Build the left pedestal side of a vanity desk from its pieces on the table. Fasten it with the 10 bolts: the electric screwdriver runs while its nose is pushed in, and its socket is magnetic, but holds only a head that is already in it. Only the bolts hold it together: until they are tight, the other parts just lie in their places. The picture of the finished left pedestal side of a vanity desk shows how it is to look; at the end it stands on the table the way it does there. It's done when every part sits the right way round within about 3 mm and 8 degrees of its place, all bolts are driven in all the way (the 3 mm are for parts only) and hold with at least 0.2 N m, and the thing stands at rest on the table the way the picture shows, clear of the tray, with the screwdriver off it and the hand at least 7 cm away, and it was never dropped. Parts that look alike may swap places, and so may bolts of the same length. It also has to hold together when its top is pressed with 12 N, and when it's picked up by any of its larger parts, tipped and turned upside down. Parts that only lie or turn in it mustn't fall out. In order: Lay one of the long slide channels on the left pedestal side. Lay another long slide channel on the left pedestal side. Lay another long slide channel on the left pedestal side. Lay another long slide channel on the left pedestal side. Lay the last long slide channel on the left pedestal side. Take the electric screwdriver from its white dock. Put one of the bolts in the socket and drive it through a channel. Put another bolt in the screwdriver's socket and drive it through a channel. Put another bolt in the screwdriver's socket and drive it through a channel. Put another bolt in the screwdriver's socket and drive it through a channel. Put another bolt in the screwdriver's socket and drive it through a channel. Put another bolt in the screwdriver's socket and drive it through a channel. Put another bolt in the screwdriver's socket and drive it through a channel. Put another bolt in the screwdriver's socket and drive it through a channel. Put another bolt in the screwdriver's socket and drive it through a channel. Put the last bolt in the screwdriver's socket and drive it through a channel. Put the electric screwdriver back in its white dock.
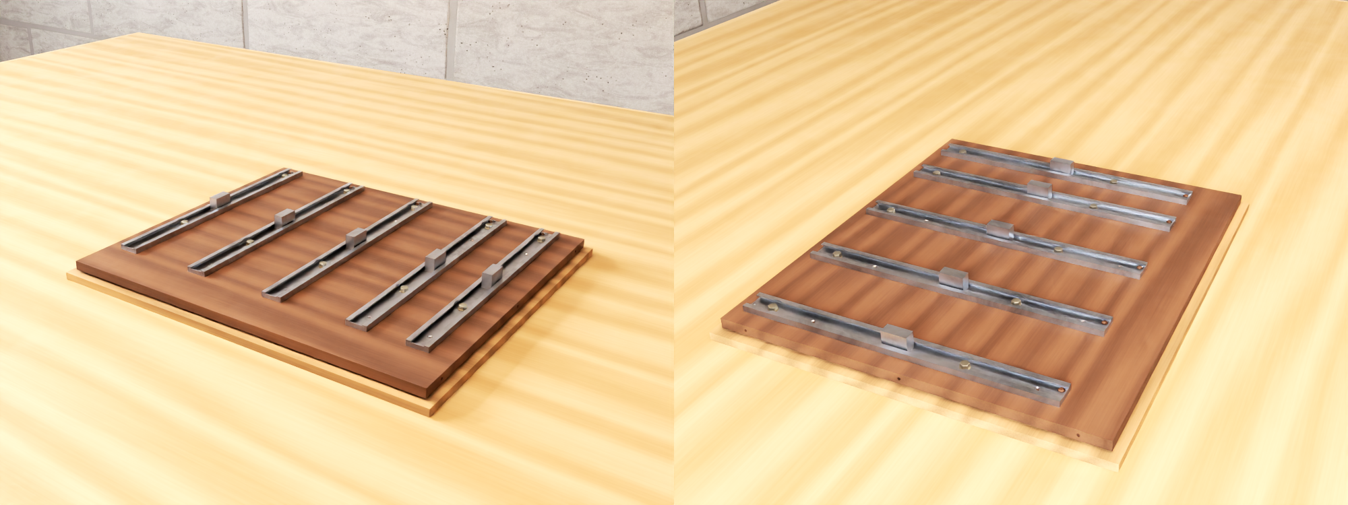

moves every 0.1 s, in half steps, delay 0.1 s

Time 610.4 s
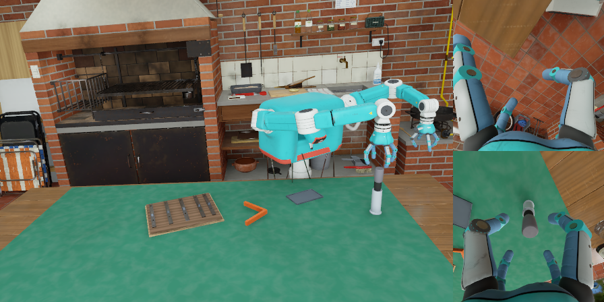C520 R647637574499600500509501400084t500452623i548500623m500549623r451500623e578595594 L747663675501600500402501522060t500537617i596500609m500464617r404500609e734598745

hold
hold
hold
hold
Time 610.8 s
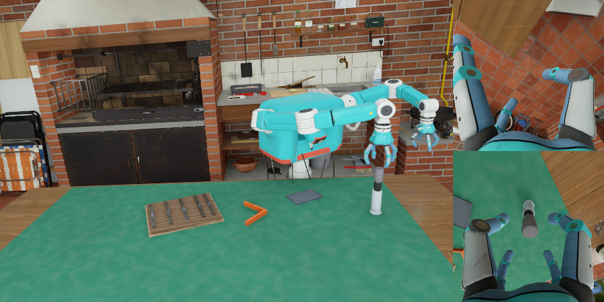C520 R647637574499600500509501400084t500452623i548500623m500549623r451500623e578595594 L747663675501600500402501522060t500537617i596500609m500464617r404500609e734598745

hold
hold
hold
hold
